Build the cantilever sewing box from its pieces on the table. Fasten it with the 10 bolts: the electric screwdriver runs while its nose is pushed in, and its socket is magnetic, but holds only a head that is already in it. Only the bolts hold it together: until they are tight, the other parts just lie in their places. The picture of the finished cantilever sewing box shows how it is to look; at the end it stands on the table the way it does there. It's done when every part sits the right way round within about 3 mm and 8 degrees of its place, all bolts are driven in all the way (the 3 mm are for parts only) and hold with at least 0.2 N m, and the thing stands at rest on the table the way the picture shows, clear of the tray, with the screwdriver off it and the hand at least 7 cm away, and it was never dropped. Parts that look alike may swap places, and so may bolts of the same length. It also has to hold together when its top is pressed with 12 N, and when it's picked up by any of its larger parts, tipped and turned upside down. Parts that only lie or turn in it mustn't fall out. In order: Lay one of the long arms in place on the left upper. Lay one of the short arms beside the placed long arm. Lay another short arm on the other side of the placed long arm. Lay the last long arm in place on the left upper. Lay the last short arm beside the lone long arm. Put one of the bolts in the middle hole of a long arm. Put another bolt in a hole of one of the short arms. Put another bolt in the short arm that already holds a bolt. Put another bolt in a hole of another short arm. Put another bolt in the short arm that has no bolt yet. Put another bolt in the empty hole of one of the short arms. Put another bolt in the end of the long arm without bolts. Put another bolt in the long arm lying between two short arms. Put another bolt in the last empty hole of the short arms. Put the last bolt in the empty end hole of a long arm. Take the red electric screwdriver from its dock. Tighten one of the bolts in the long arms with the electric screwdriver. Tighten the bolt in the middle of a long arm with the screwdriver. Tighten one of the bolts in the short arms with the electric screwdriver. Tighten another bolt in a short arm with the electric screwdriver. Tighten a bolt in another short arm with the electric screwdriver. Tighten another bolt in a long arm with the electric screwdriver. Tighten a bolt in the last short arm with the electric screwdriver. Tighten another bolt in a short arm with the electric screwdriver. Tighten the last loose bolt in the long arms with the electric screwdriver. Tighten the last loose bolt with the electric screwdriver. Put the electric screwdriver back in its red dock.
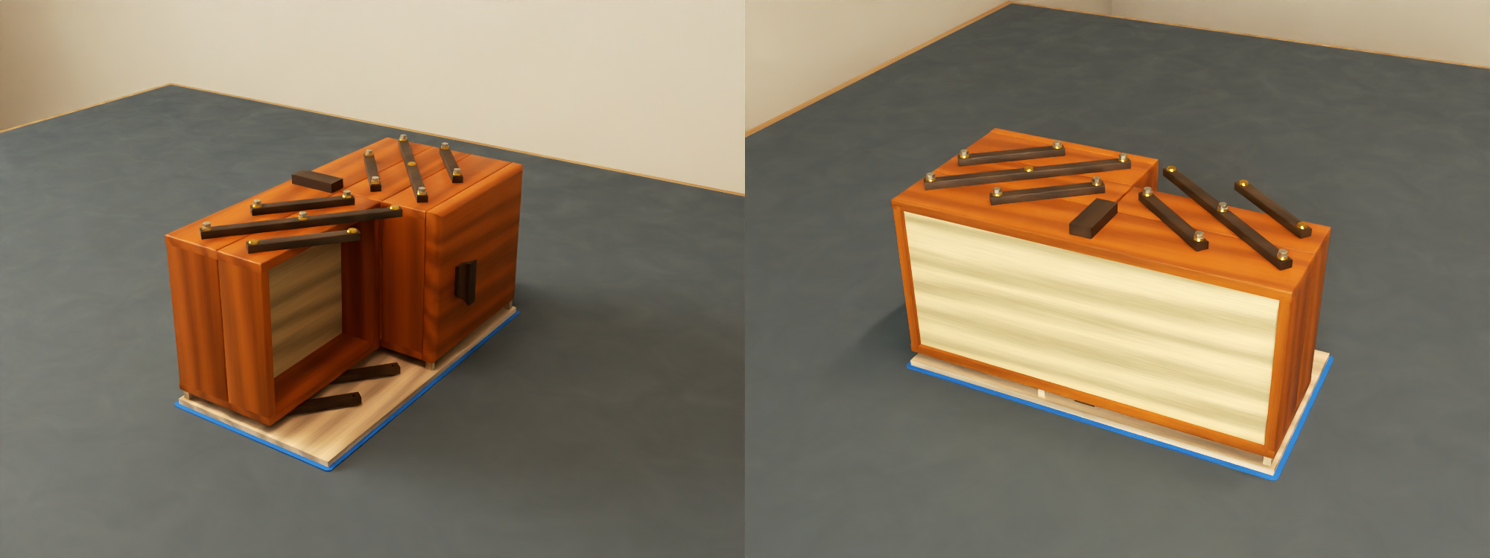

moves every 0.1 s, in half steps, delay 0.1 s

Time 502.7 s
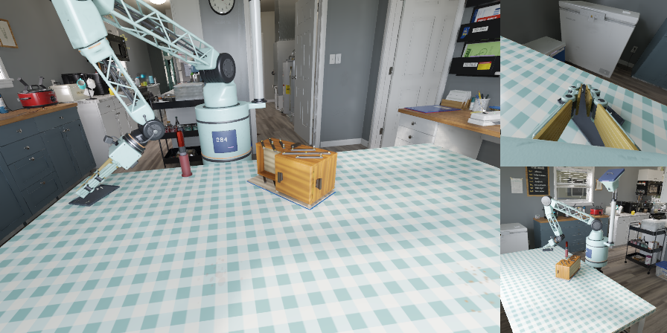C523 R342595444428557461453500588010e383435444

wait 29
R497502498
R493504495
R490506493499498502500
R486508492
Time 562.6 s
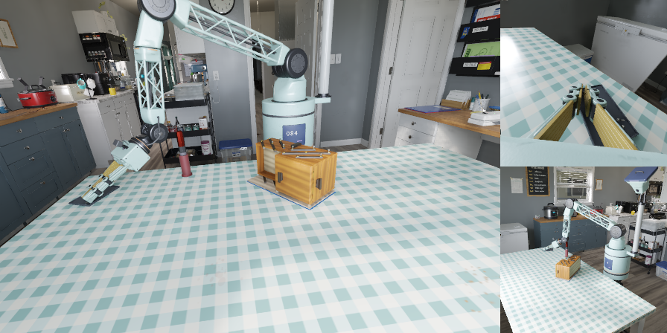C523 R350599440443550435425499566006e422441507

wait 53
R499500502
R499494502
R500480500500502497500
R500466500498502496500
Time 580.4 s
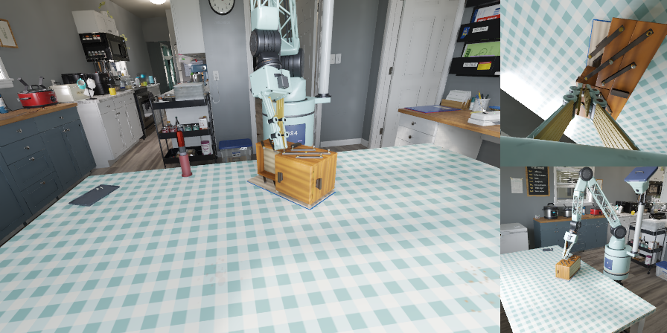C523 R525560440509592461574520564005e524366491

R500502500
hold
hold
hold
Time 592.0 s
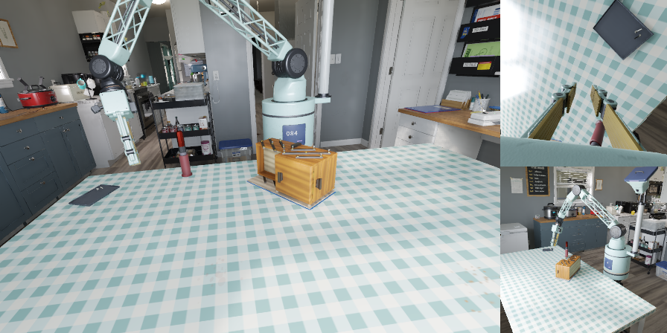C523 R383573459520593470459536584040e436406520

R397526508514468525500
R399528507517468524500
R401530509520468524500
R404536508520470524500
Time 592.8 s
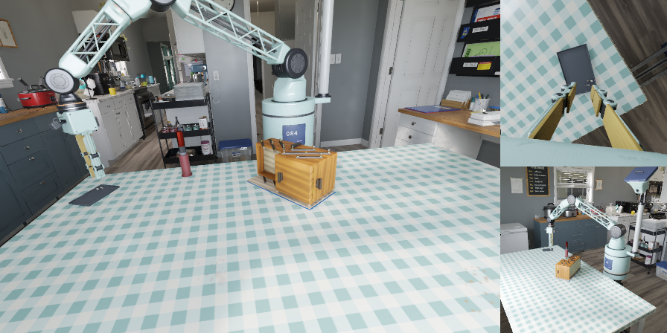C523 R344588464505600499420504559040e424433510

R497524498503500507500
R502512497
hold
hold
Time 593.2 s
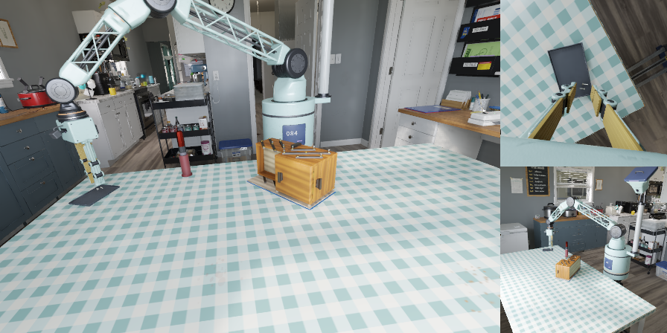C523 R343592464502600501419501559040e424435509

hold
hold
hold
hold
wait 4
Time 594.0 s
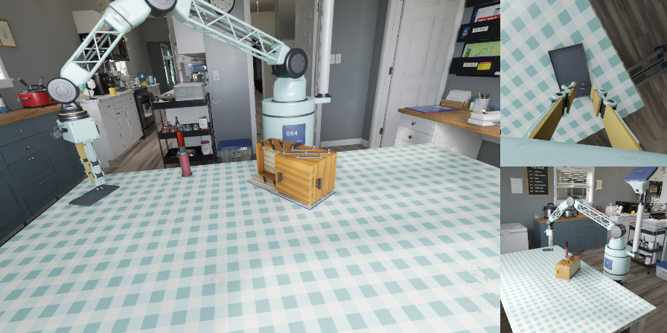C523 R343592464501600500419500559040e424434508

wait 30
R498502499
R498504499500500500478
R500508500
R503512500499500502460
R503516500
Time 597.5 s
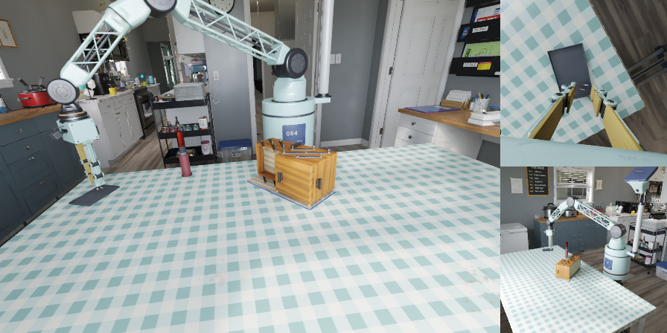C523 R343593464501600500419500559040e424435508

R501518498
R500514497
R500510500502500501500
R500506500
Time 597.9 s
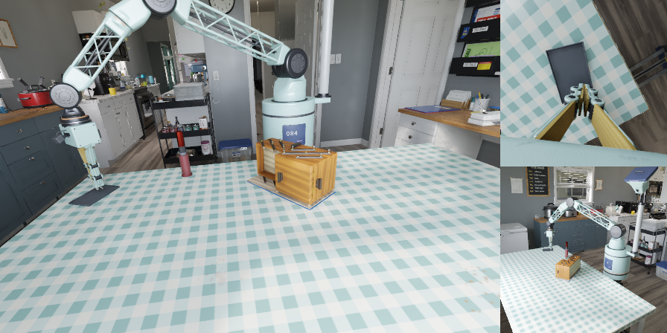C523 R343597464500600500419500559000e423437507

R500506500
R498506499
R498504496
R496502492
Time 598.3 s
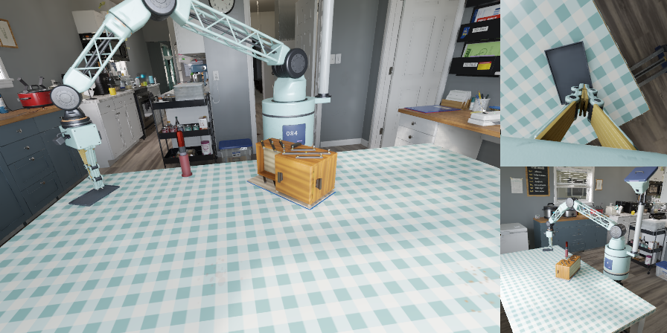C523 R343598464500600501419499559000e423438507

R495502494
R495502494
R495502494
R496502492
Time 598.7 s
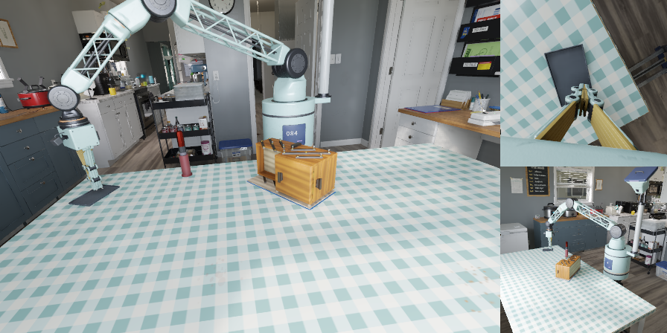C523 R342598462500600501419499559000e423440506

R495502494
R495502494
R496502495
R496502495
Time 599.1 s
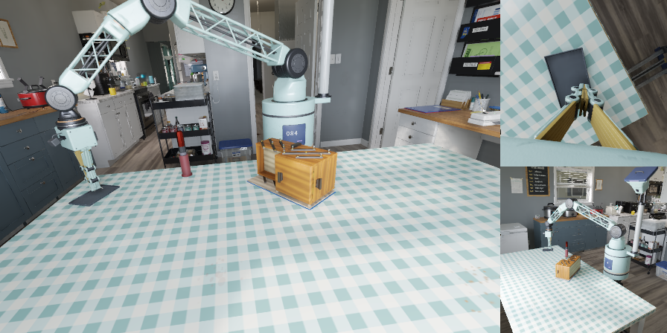C523 R341598460500600501419499559000e422441506

R495502494
R496500495
R497496498
R497492500
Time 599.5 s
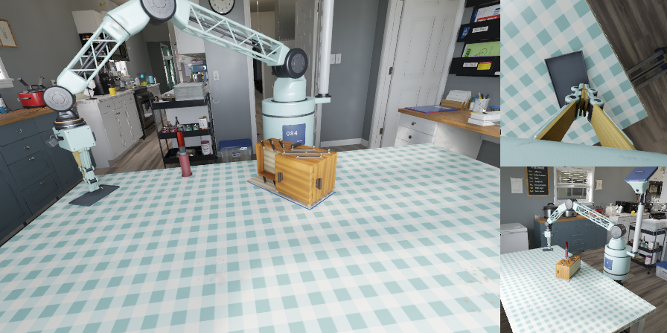C523 R340598459500600501419499559000e422442505

R500488503500500500525
R506486509
R510482514500500500540
R511480515500500500536
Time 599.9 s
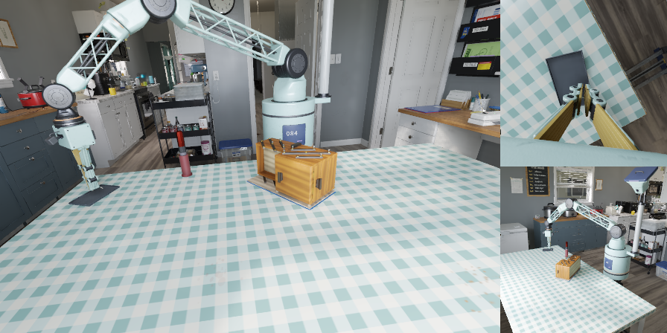C523 R341595461500600501419499559023e423438506

R511482515498500499530
R509486511
R506490509
R503496502
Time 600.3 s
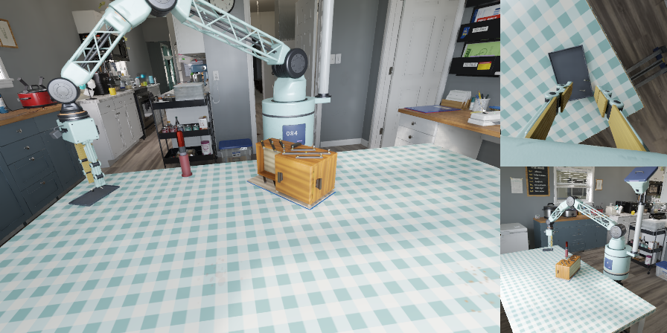C523 R343591464499600500419500559060e424433509

hold
hold
hold
hold
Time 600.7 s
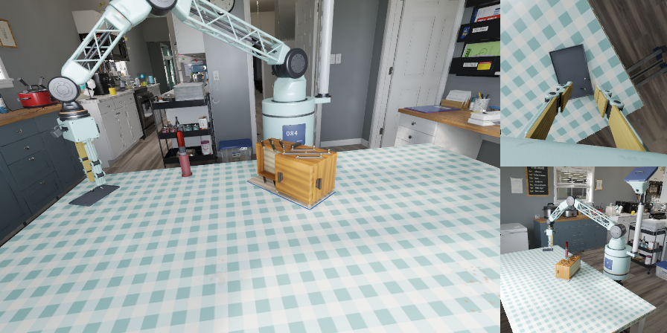C523 R343591464500600500419500559060e424433508

hold
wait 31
R500500500502498501500
R501498498503492500500
R501498496504482501500
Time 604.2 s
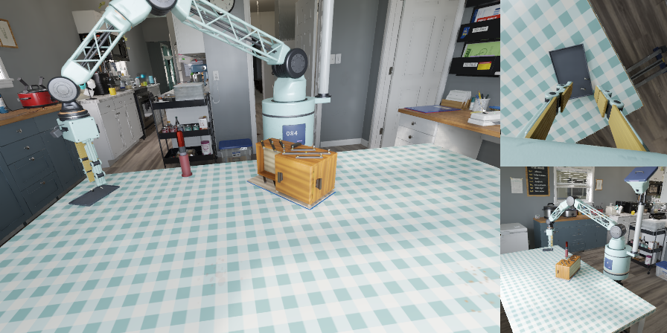C523 R343591464500600501417499556060e425433508

R501496496508468503500
R503494492510456502494
R502494494513448502500
R501496496516444502500
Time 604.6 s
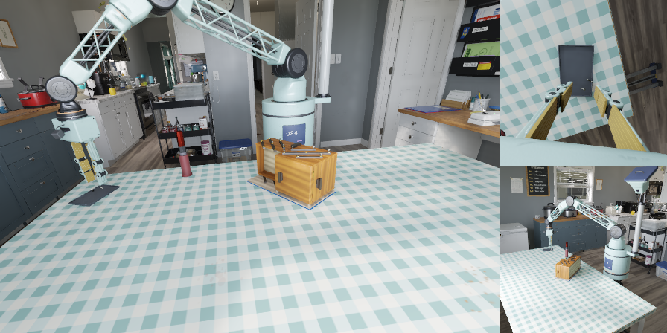C523 R343590463497600507404495528054e427433504

R502494494517442500500
R503492492517442500494
R502494494518442498500
R502494494518442498500
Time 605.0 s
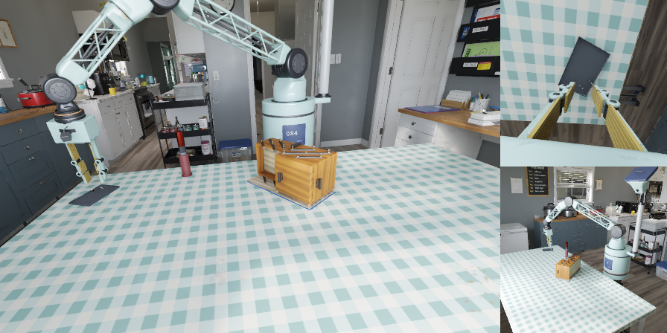C523 R344588461492598518403496476048e430434499

R502494494520444497500
R502492494520444497494
R501494491522444496500
R502494494523444494500
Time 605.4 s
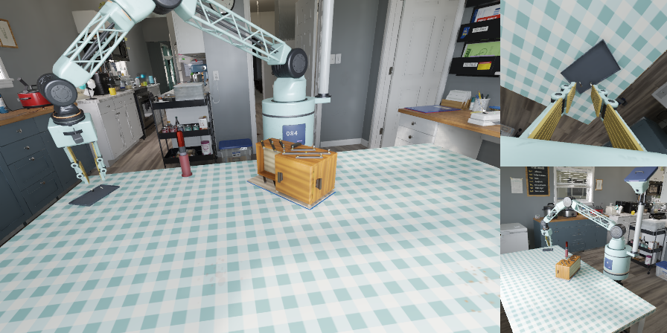C523 R344587460485595527423506437042e433435493

R500494493523444494500
R502494494523446492494
R504494491526446491500
R501496491526446491500
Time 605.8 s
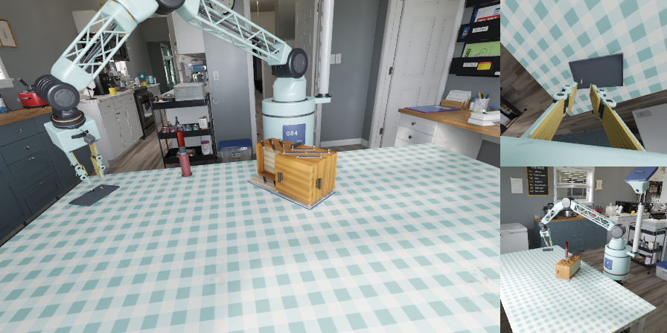C523 R344586459479592534452521415036e436437488

R502496490526448491500
R501498491527448490494
R503502492528448488500
R503502492530448489500
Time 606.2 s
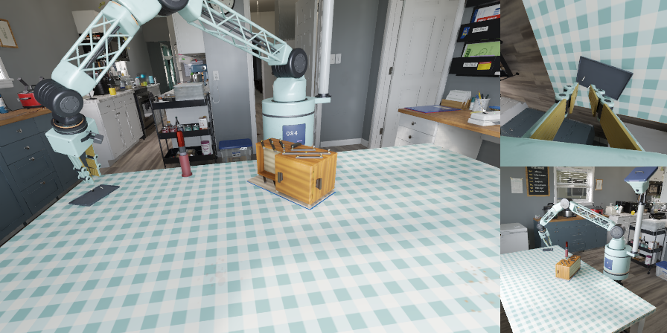C523 R345585457471586542497543410030e439439482

R503502492531450487500
R501504491532450486494
R500506493532450486500
R503508495534452487500
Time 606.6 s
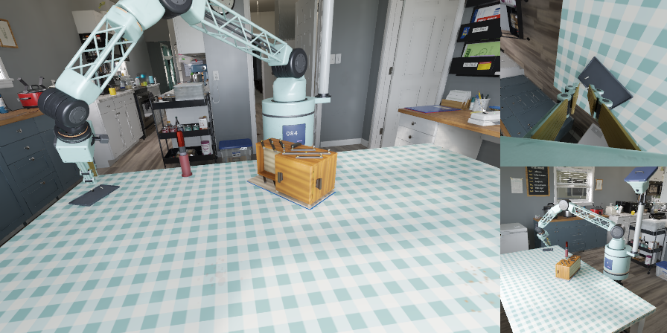C523 R345586455463580548531559425024e443443476

R502508497535454485500
R501510496536454484490
R500508497536456484500
R501510498536456484500
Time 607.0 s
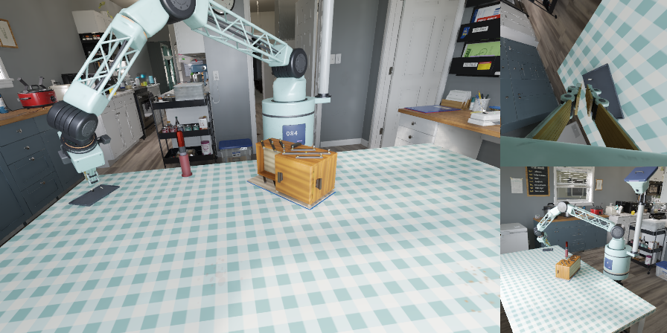C523 R345588454455572553561568459014e445448471

R502510497537456482500
R501510498540456482500
R501508498540458482500
R500508500540460482500
